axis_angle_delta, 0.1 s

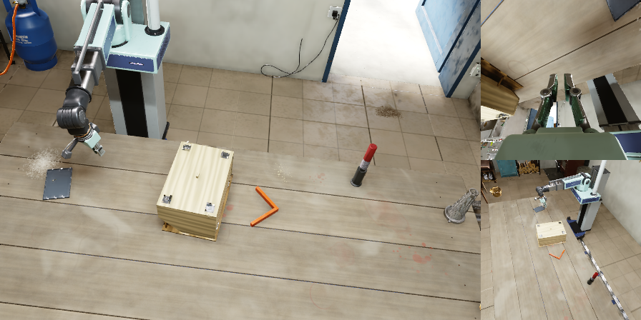R 594 104 173, -26 12 -96, -45 -89 1, 12. Base. Camera 1567 637 1339, -66 -1 -75, -10 99 8

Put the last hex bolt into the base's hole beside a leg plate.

position: 1.3 -6.2 -2.2; rotation: 0.34 0.71 -0.62 8.9
